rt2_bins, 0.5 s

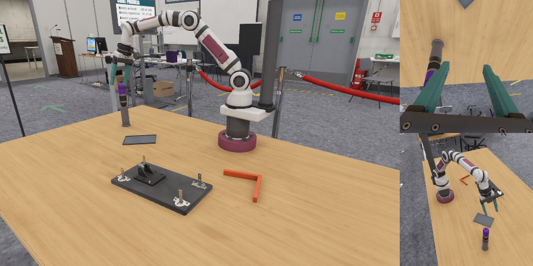R 229 -512 1015, 17 -26 -95, 98 0 18, 58. Camera 907 504 1232, -73 -57 -38, -62 79 0

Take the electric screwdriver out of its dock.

0 83 67 146 100 157 154 70
